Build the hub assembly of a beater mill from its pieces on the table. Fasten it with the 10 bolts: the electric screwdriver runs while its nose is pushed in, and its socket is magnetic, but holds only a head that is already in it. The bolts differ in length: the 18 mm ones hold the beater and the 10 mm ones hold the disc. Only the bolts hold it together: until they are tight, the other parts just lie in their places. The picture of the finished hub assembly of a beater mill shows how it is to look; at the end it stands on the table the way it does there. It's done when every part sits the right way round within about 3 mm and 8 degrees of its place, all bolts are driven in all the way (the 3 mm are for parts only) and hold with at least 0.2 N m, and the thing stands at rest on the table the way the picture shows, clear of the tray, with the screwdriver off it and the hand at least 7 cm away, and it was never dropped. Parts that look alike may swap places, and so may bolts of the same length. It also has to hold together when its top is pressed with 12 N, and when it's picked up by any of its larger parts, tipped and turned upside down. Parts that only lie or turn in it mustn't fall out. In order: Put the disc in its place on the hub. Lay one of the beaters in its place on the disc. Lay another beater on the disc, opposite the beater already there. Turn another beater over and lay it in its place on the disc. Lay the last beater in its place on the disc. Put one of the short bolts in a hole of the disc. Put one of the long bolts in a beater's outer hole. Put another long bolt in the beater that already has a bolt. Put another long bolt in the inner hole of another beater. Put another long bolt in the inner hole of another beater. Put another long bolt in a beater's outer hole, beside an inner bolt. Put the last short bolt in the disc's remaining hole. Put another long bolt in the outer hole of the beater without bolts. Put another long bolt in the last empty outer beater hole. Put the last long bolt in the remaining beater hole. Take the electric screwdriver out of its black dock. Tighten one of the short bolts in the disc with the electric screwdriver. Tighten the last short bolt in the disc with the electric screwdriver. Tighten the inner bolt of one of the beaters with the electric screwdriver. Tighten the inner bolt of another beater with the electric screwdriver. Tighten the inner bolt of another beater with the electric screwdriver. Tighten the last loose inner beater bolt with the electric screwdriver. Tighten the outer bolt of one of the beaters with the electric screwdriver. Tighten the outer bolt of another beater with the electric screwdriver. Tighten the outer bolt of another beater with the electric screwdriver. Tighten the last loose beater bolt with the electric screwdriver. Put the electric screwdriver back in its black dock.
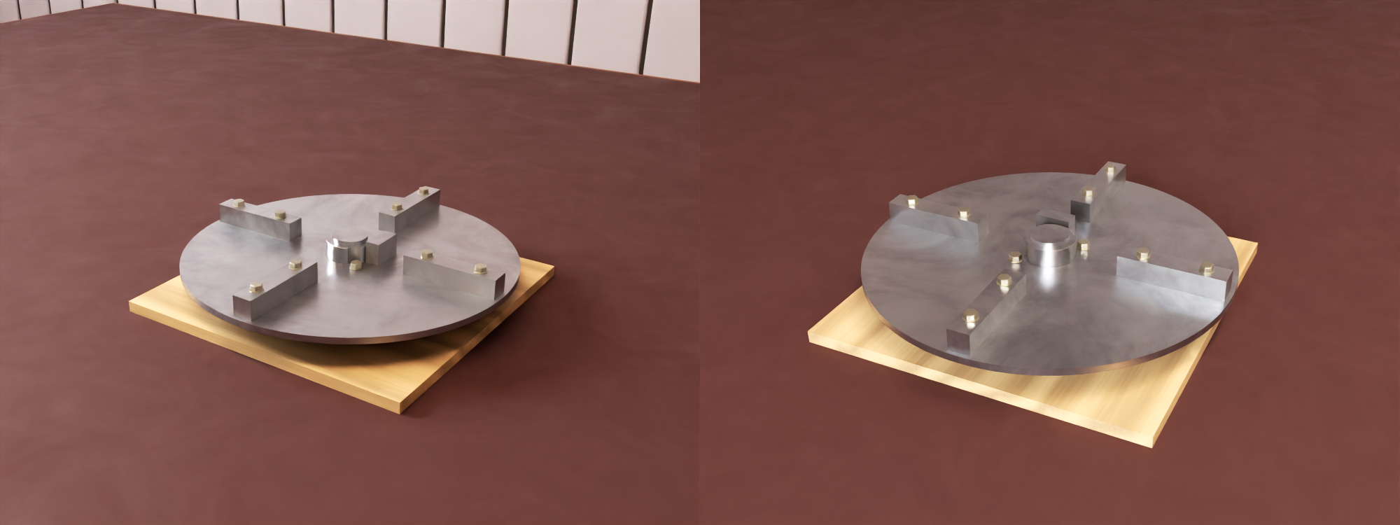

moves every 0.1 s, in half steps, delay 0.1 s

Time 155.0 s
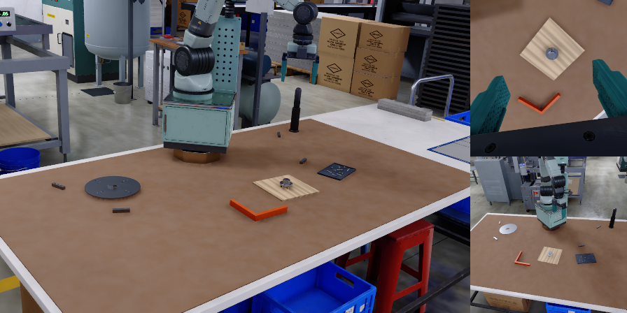C520 R563591703500600500600500492094e493499730

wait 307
R498508498500498500500
R499518494500496500500
R499536485500490500500
R498556479500486500500
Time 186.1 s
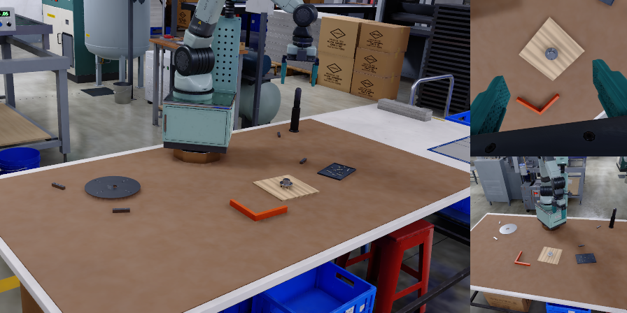C520 R563594702500600500600500494094e494500729

R496578471500482500500
R495592464500478500500
R495596464500476500500
R495596462500476500500
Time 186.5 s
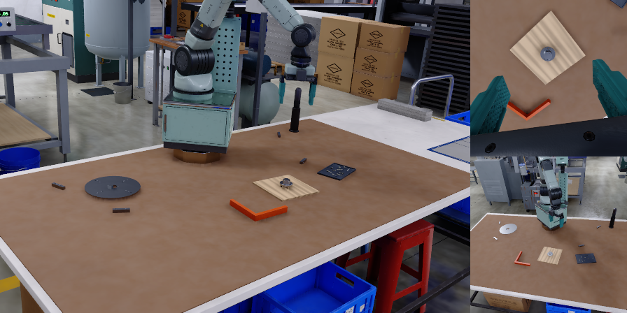C520 R562611695499600500600501509094e499504721

R495596462500476500500
R495596462498476500500
R493596462498476498500
R491594464500478498500
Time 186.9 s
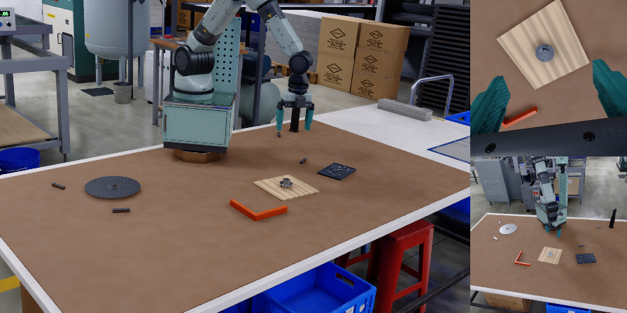C520 R561632687499600500596501527094e508513709

R493588466500480500500
R496572471498482500500
R496552479500486500500
R497532487500492500500
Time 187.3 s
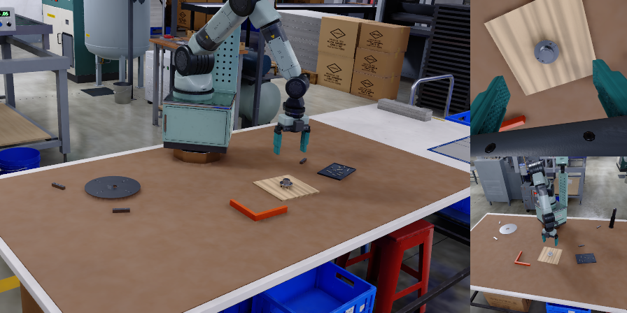C520 R560650681500600500591500541094e514524698

R499514494
R500504498
hold
hold
hold
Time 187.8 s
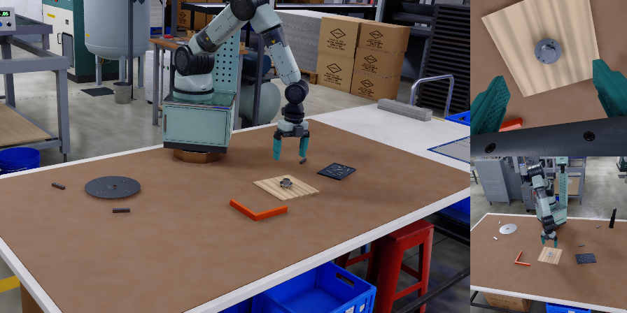C520 R559652679500600500590500543094e516527696

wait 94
R498500500
R493500494500502500500
R484500489500504500500
R468500477500508500500
R450498465500510500500
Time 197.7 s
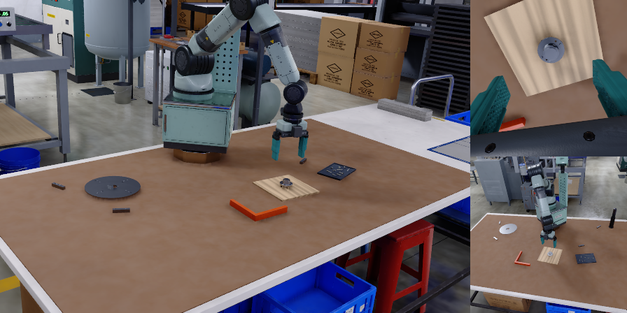C520 R558652678499600500591500542094e514527695

R432498454500514500500
R422500450500518500500
R415502448500518500500
R410502451500518500500
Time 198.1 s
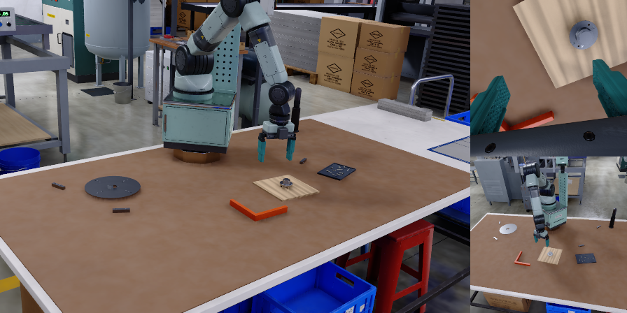C520 R544652669500600500595500532094e506525691

R410500453500520500500
R409498457500518500495
R408498461500518500500e437494481
R406500463500518500500
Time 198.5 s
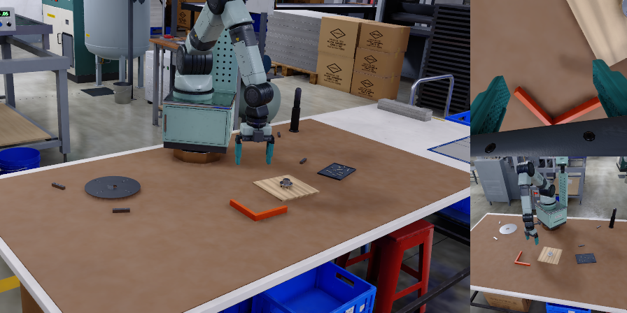C520 R525652659500600500598500519092e494523687

R407502467500518500500
R402502470498518500495
R403500474500518500500
R403500476500518502496
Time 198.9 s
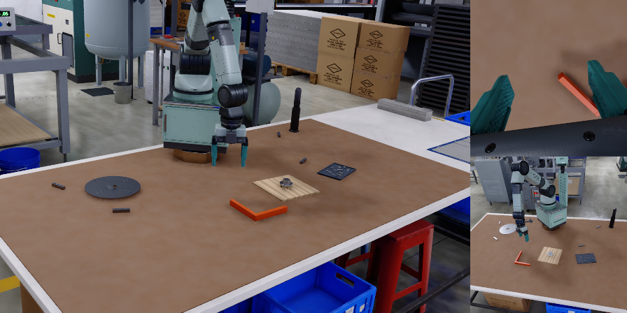C520 R504652651501600500600499505084e481522684

R404500479500518502500
R402500482500518500500
R401500484500518500500
R401500486500518500500
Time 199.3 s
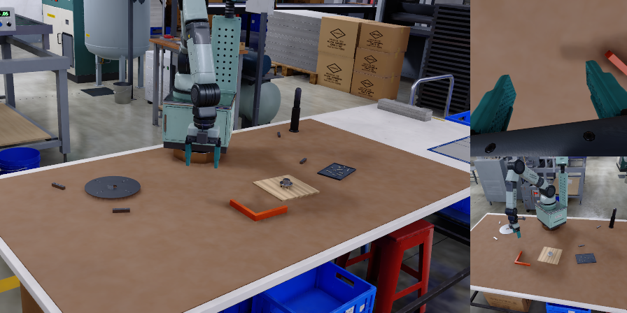C520 R483652647500600500600500491080e468522683

R400500490500518500500
R399500494500518500500
R399500496500518502500
R398500498500518502500e436506512
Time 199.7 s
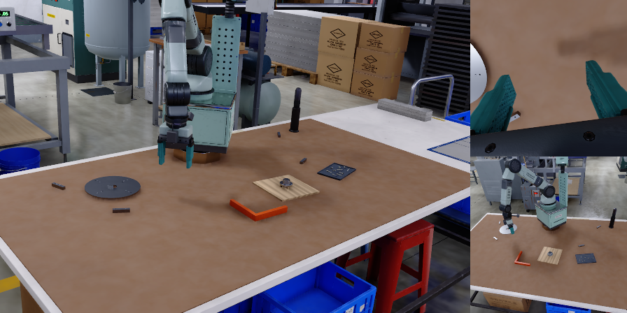C520 R462652644501600500598499478080e454523684

R398502502500518500500
R399502504500518500500
R400508508500518500500
R404516511500518500500
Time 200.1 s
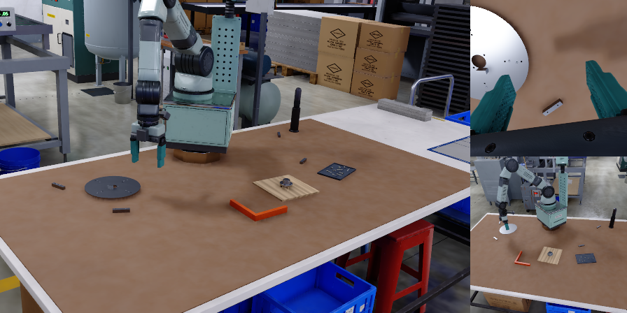C520 R440653644500600500594500465080e441524687

R412528513500518500500
R420538512500516502500
R434544513500512502500
R453542509498508500500
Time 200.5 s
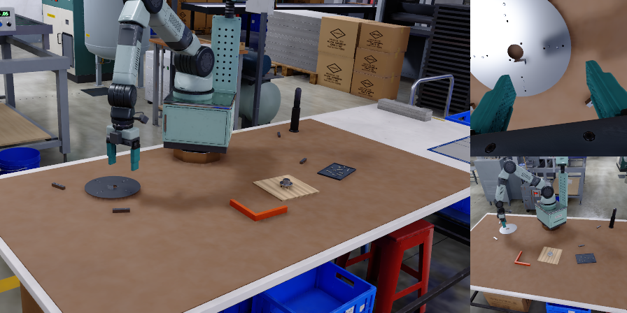C520 R420658647500600500588500453080e429530688

R471532504500506500500
R487518502
R496508501
hold
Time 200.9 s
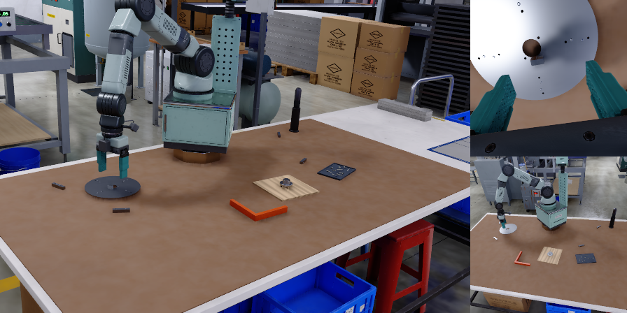C520 R414665648500600500586500449080e424535687

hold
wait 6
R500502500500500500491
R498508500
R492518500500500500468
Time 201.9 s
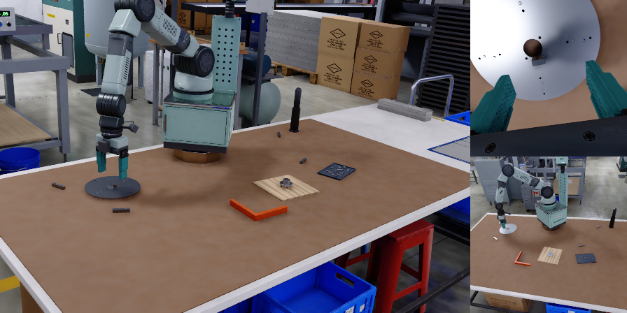C520 R413666648500600500586500449080e424536687

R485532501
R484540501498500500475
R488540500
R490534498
